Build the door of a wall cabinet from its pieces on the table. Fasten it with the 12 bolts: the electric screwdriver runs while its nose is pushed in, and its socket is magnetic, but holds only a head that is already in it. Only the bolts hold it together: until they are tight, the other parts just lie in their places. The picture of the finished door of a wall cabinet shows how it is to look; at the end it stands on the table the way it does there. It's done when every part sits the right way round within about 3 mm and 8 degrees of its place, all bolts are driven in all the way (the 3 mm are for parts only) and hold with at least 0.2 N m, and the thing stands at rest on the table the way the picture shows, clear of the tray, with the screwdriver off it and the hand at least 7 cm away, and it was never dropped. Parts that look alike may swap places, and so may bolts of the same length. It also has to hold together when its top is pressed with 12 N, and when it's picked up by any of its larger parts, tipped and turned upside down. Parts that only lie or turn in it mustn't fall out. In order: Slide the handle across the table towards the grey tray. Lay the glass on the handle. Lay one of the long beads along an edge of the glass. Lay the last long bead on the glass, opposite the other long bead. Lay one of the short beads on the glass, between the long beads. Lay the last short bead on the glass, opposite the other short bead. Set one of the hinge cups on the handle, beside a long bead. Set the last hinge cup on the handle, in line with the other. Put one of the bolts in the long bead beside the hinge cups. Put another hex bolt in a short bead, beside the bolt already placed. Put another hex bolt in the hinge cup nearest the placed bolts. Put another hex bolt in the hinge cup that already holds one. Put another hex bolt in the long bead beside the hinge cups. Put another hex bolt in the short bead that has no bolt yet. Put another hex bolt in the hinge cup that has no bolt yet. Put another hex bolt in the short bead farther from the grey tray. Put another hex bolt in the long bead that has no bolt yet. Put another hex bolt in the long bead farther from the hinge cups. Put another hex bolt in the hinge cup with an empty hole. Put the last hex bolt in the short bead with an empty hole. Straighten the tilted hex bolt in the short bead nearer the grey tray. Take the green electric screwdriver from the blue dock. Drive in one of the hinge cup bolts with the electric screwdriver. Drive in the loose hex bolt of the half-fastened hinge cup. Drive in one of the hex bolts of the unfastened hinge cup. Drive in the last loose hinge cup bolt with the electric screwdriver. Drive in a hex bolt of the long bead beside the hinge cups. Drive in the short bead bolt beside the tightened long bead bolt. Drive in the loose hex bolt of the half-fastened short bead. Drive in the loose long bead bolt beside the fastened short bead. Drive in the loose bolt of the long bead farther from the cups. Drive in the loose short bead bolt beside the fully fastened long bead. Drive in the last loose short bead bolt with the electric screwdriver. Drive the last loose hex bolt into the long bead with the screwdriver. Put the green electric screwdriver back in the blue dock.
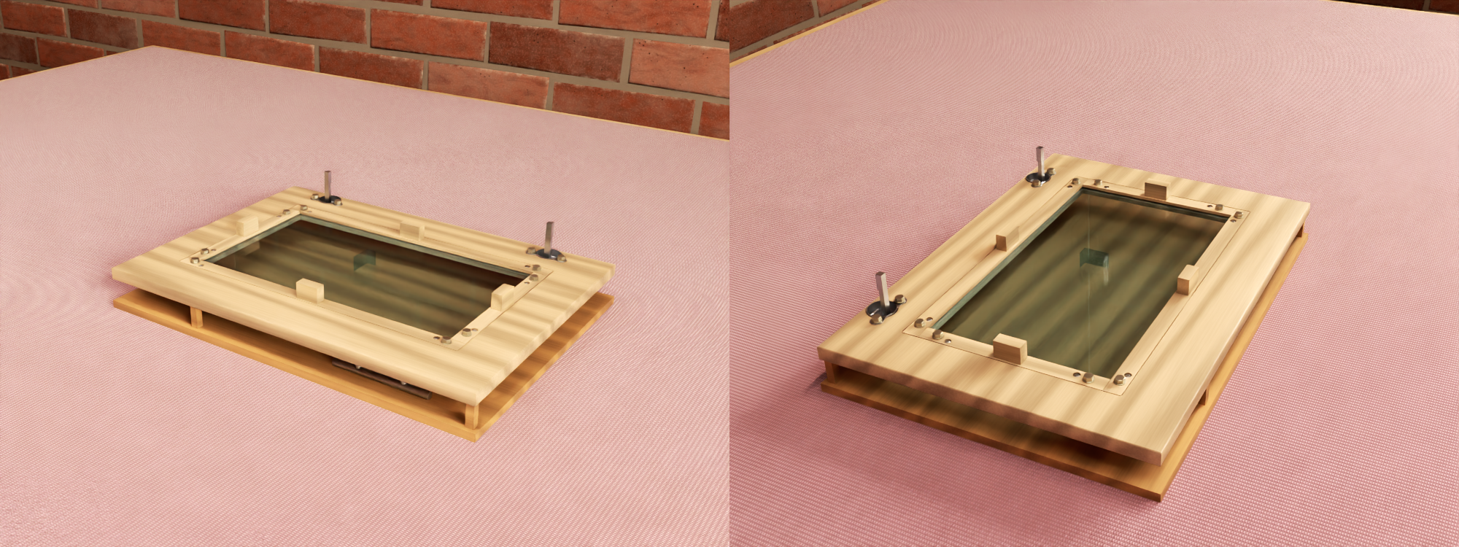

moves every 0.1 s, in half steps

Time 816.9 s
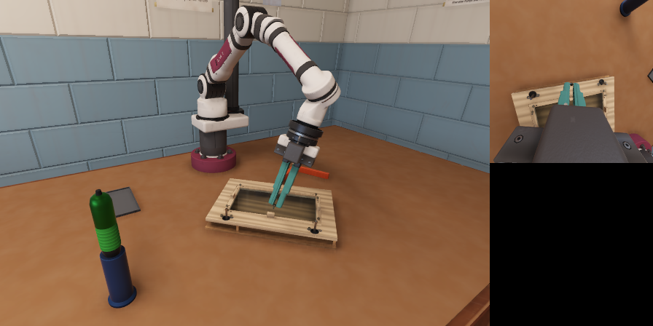C524 R519580372472595487412480543006

R589510505491526476500
R578512507493522478500
R566516506496518483500
R556518506497516485500
R548520504499514487500
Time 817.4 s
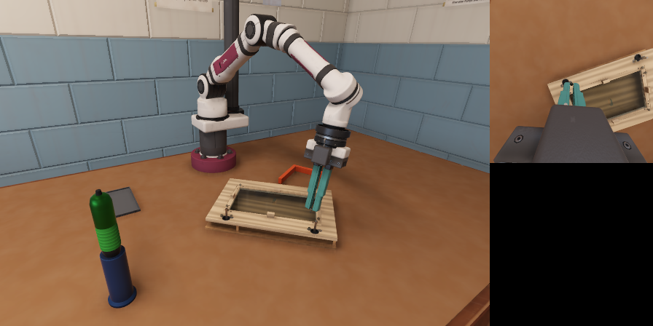C524 R538584374485598486420497560006

R536524502500510490500
R524526501499506494500
R514526501
R506526501
R502524500
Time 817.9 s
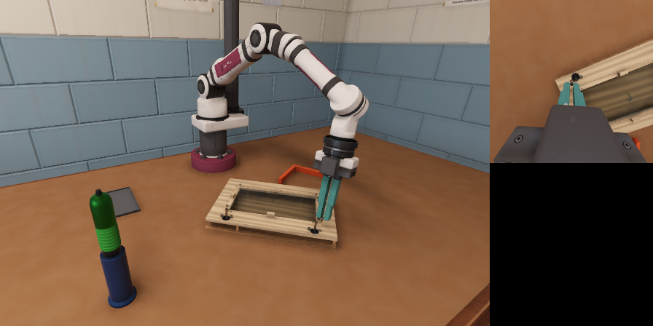C524 R544590374489598486423501564006

R502520500
R500516498
R500514500
R500512500
R500508500
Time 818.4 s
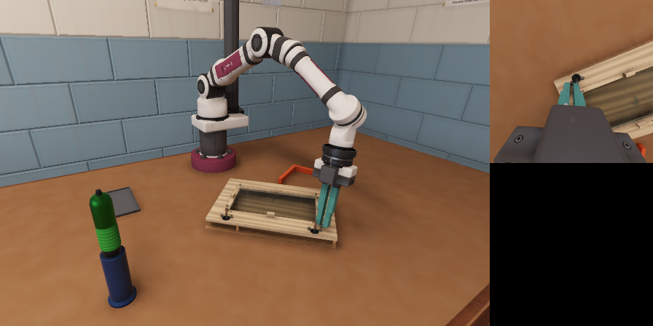C524 R544595374489598486423501564006

R500504500500502498500
hold
R500498500500500500500
hold
R500500500
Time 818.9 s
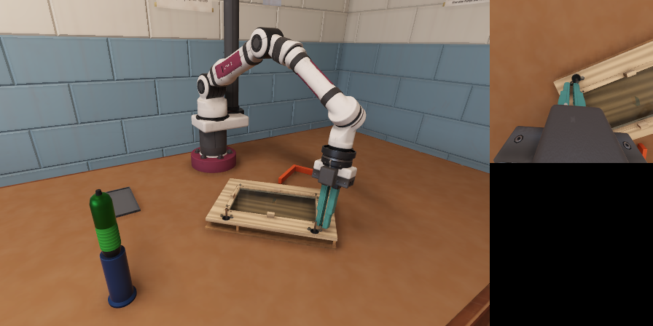C524 R544595374490598486424501565006

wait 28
R500502500
R498504500
R498506500
hold
R500502500
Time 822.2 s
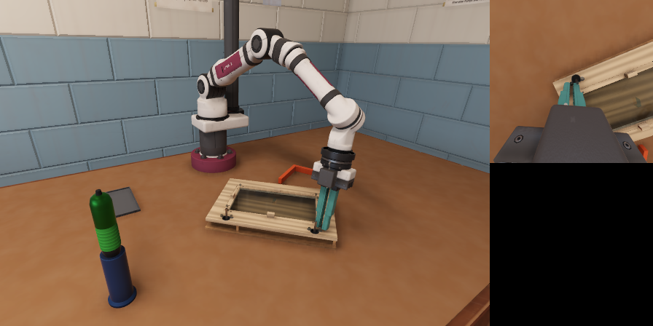C524 R544596374489598486424501565006

hold
hold
hold
hold
hold
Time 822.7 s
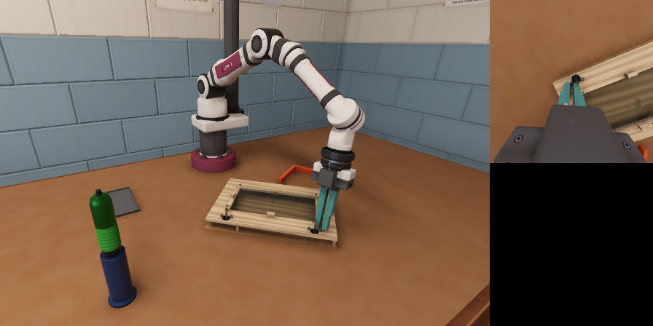C524 R544596374489598486424501565006

hold
R500502502
R502504502
R502504502
R500504500
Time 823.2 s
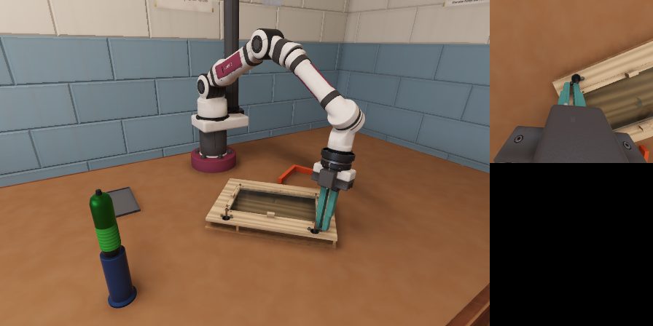C524 R544597374489598486424501565006

R498504500
hold
R500502500
hold
hold
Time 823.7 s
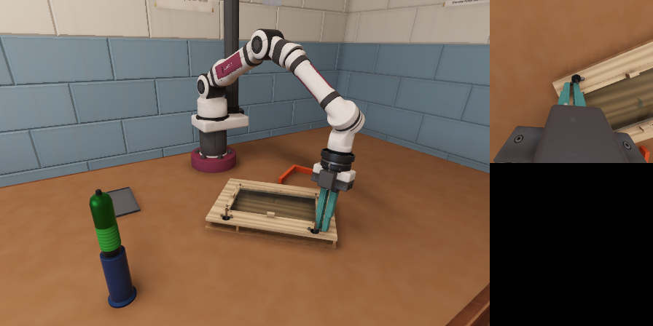C524 R544597374490598486424501565006

hold
hold
hold
hold
hold
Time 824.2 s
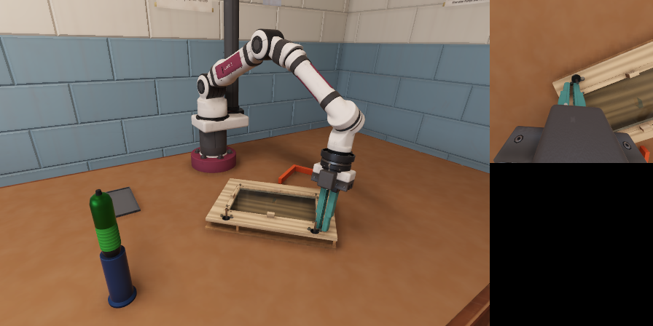C524 R544597374489598486424501565006

hold
hold
hold
hold
R498502500500500500514
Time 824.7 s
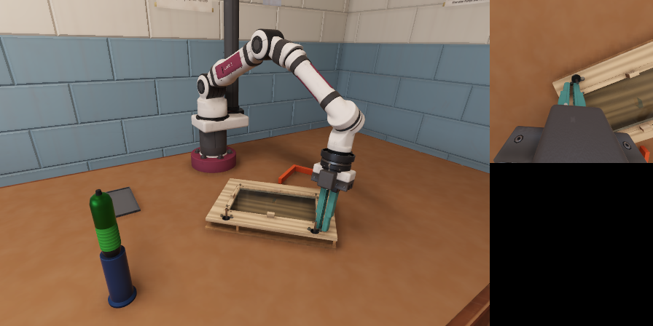C524 R544597374489598486424501565006

R498502500500500500505
hold
hold
hold
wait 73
R500492500
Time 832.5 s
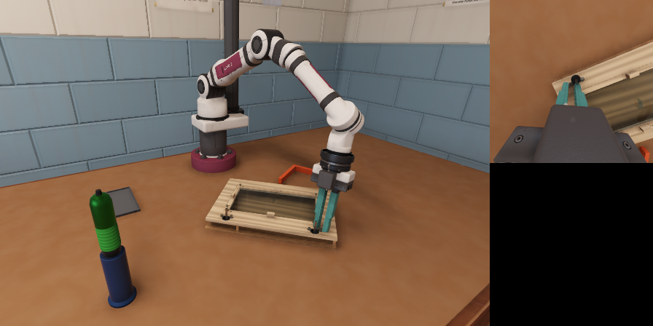C524 R543597374489598486424501565011

R500476500
R496458499500498500500
R484444497502494500500
R463446492503484503500
R429464488507470506500
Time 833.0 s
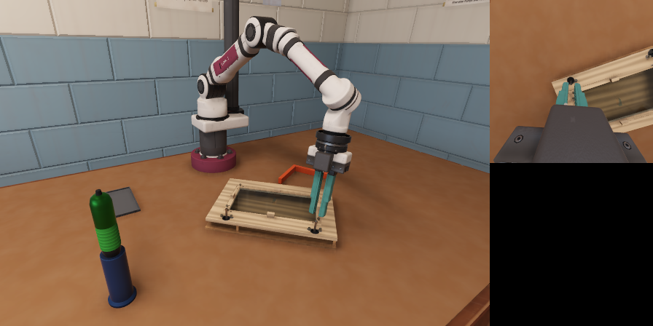C524 R538586373490599486418500558011

R404484489511462506500
R394494489513458507500
R393498491513458507500
R393498495511458506500
R391500501511458505500
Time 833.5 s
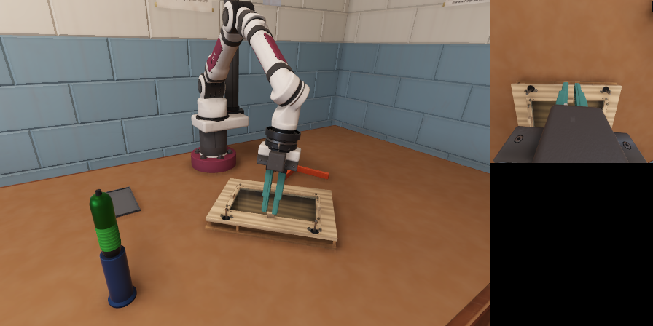C524 R510584371490599493403492522011

R390502505511460505500
R390504507509460504500
R392504509510460502500
R393504511510462500500
R394506516508462500500
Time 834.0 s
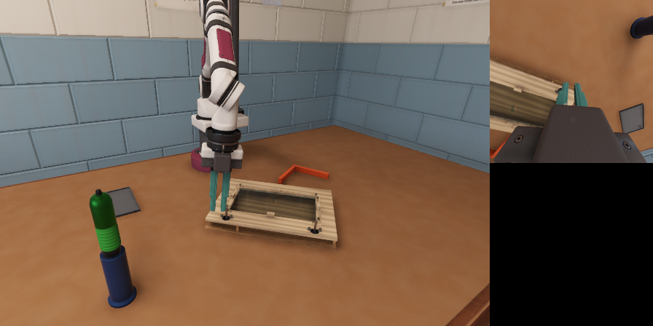C524 R482585374492600498401492485011

R397508520508462500500
R397510522508462502500
R396510526506462499500
R397508531506462499500
R398506535504462499500
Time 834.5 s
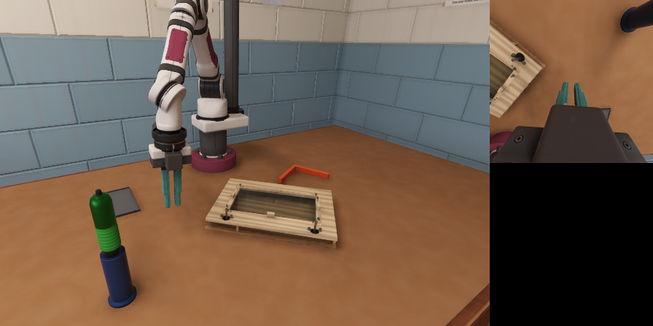C524 R455587381495600501412496452011

R400508537504462499500
R401510540505462497500
R407512543502462498500
R410514548500462498500
R409516552500460498500
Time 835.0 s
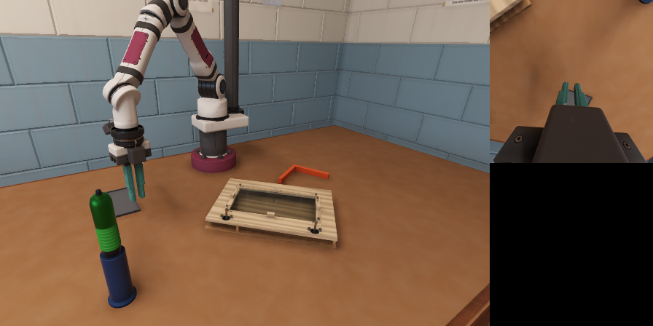C524 R433590392498600502431500427011

R408518554500460498500
R410520556500460500500
R412520556500460500500
R415522563500460500500
R418526566500460502500
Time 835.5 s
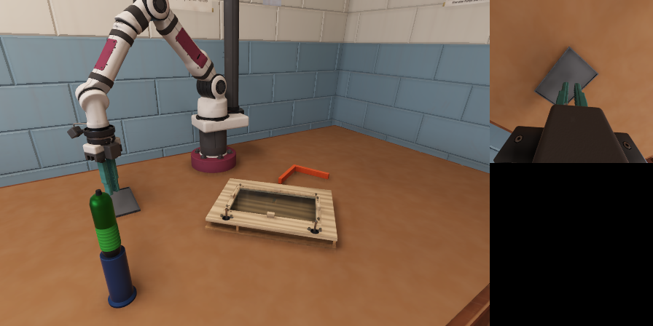C524 R408595409501600500466501406011

R427532564500462502500
R439534552500468502500
R462536533500480502500
R482532517
R494526509502496502500
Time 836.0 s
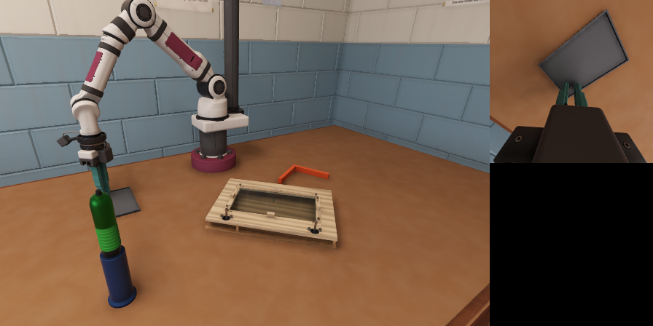C524 R398604419501600500485500401011

R499516504
R500508500
hold
hold
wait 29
R498500500
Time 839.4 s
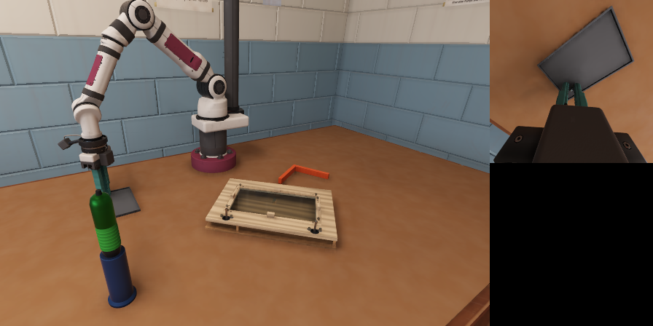C524 R398606419500600500486500401011

hold
hold
R500500500500500500489
hold
hold
hold
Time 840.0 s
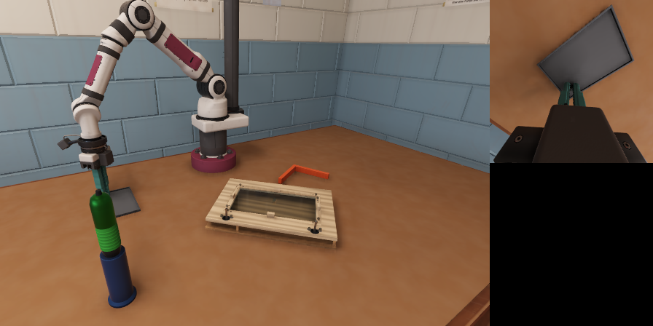C524 R397606419500600500486500401006

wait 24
R500494500
R500480502
R506474501
R516480500
R521494498
